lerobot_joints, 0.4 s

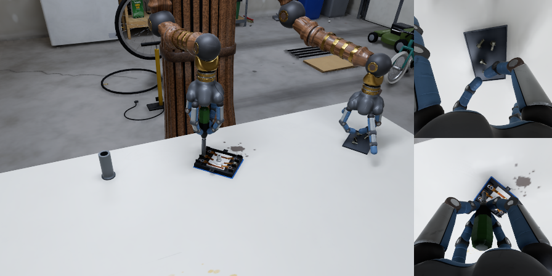R joints 10 -6 -14 105 -4 -98 -31, 499 -211 140, 2 -4 -100, 82 57 -1, 27, tips 0 -23 178, 25 0 178, 0 23 178, -22 0 179. L joints 17 15 -1 69 1 -83 -127, 617 393 47, 0 0 -100, 36 93 0, 13, tips 0 16 163, 146 0 158, 0 -16 163, -146 0 158. Torso joints 627. Base. Camera 1401 -571 745, -77 32 -56, 38 93 1
{"right_j1.pos": 9.6, "right_j2.pos": -5.6, "right_j3.pos": -14.1, "right_j4.pos": 105.0, "right_j5.pos": -4.0, "right_j6.pos": -98.4, "right_j7.pos": -30.9, "right_grip.pos": 14, "right_thumb_x.pos": 0.0, "right_thumb_y.pos": -23.2, "right_thumb_z.pos": 177.9, "right_index_x.pos": 24.6, "right_index_y.pos": -0.4, "right_index_z.pos": 177.9, "right_middle_x.pos": 0.1, "right_middle_y.pos": 23.3, "right_middle_z.pos": 178.2, "right_ring_x.pos": -21.9, "right_ring_y.pos": -0.2, "right_ring_z.pos": 178.7, "left_j1.pos": 16.9, "left_j2.pos": 14.5, "left_j3.pos": -1.3, "left_j4.pos": 68.5, "left_j5.pos": 0.7, "left_j6.pos": -83.0, "left_j7.pos": -126.9, "left_grip.pos": 7, "left_thumb_x.pos": 0.0, "left_thumb_y.pos": 16.2, "left_thumb_z.pos": 162.9, "left_index_x.pos": 145.8, "left_index_y.pos": 0.2, "left_index_z.pos": 157.8, "left_middle_x.pos": 0.1, "left_middle_y.pos": -16.4, "left_middle_z.pos": 162.6, "left_ring_x.pos": -145.6, "left_ring_y.pos": 0.3, "left_ring_z.pos": 158.0, "t1.pos": 627.3, "forward.pos": 0.0, "left.pos": 0.0, "turn_left.pos": 0.0}

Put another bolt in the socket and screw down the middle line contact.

{"right_j1.pos": 9.7, "right_j2.pos": -5.7, "right_j3.pos": -14.0, "right_j4.pos": 104.1, "right_j5.pos": -3.9, "right_j6.pos": -97.6, "right_j7.pos": -30.9, "right_grip.pos": 6, "right_thumb_x.pos": -1.0, "right_thumb_y.pos": 2.7, "right_thumb_z.pos": 161.9, "right_index_x.pos": -11.4, "right_index_y.pos": -0.7, "right_index_z.pos": 153.9, "right_middle_x.pos": 1.0, "right_middle_y.pos": -12.8, "right_middle_z.pos": 153.3, "right_ring_x.pos": 16.9, "right_ring_y.pos": -0.5, "right_ring_z.pos": 150.8, "left_j1.pos": 16.9, "left_j2.pos": 14.6, "left_j3.pos": -1.3, "left_j4.pos": 68.5, "left_j5.pos": 0.6, "left_j6.pos": -83.1, "left_j7.pos": -126.9, "left_grip.pos": 7, "left_thumb_x.pos": 0.0, "left_thumb_y.pos": 16.3, "left_thumb_z.pos": 163.0, "left_index_x.pos": 145.9, "left_index_y.pos": 0.2, "left_index_z.pos": 157.7, "left_middle_x.pos": 0.1, "left_middle_y.pos": -16.7, "left_middle_z.pos": 162.8, "left_ring_x.pos": -146.3, "left_ring_y.pos": 0.4, "left_ring_z.pos": 157.4, "t1.pos": 626.8, "forward.pos": 0.1, "left.pos": 0.0, "turn_left.pos": 0.0}
